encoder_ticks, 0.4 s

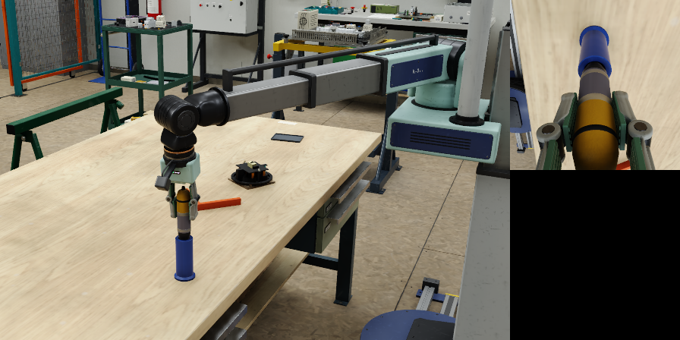R joints -63 88 218 218 -6 -95 -37, 465 762 921, 3 -15 -99, 99 17 0, 30. Torso joints 685. Base. Camera -200 1900 1488, 38 -86 -34, -91 -41 2
1331,3051,218,218,1984,963,1626,30,685,0,0,2048

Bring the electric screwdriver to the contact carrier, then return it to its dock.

1331,3048,218,218,1984,967,1627,0,685,0,0,2048
